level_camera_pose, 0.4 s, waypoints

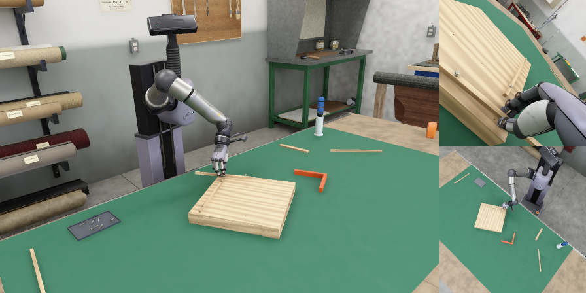R -16 602 1238, 5 99 -10, -39 -7 -92, 5, tips 13 29 105, 20 45 106, 5 47 105, -8 34 52. Base. Camera 654, -2 37 93, 100 4 0
R496651559505599490461493408005t500500500i500500500m500500500r500500500 B500500500

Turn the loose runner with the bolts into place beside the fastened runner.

R496651560505599490461492408000t501504499i499498500m500499499
